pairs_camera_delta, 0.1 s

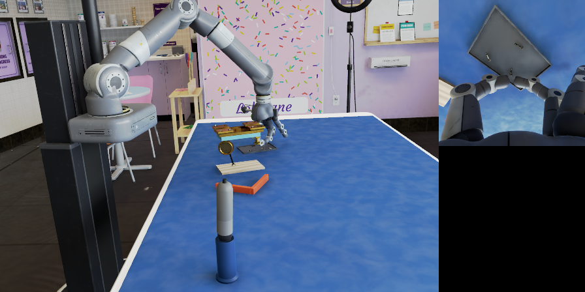R 186 -9 1678, 5 96 28, 60 -26 75, 7, tips 0 -16 158, 30 125 157, 0 14 160, -30 124 157. Base. Camera 504, -6 -96 -28

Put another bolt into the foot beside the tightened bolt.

position x=-1 y=+4 z=+0 rotation rx=+0.3 ry=-0.2 rz=-0.1 grip=+1 thumb thumb_x=+0 thumb_y=+0 thumb_z=+0 index index_x=+0 index_y=+0 index_z=+0 middle middle_x=+0 middle_y=+1 middle_z=+0 ring ring_x=+0 ring_y=-1 ring_z=+0 | base forward=+0 left=+0 turn_left=+0.0
